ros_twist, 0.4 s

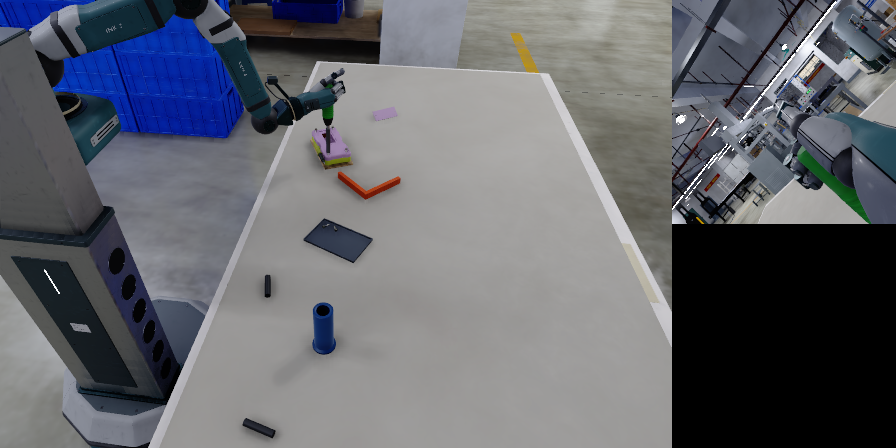R 465 -567 1008, 93 -34 12, -35 -93 12, 0, tips 67 94 80, 21 45 78, 5 43 76. Base. Camera -753 -731 1551, 74 10 -66, 13 -99 0

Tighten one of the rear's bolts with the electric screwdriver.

twist: {linear: {x: -0.002, y: 0.000, z: -0.006}, angular: {x: 0.00, y: 0.00, z: 0.00}}
gripper: {position: 0.000}
thumb: {thumb_x: 0.000, thumb_y: 0.000, thumb_z: 0.000}
index: {index_x: 0.000, index_y: 0.000, index_z: 0.000}
middle: {middle_x: 0.000, middle_y: 0.000, middle_z: 0.000}
cmd_vel: {linear: {x: 0.000, y: 0.000}, angular: {z: 0.000}}
